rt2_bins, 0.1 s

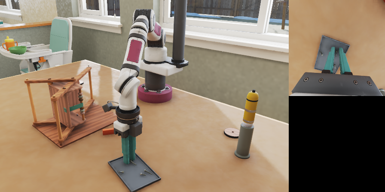R 440 284 776, 0 0 -100, -100 -3 0, 14. Camera 865 758 1261, -66 -64 -40, -69 72 0

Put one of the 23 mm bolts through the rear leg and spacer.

0 128 128 128 128 128 128 255
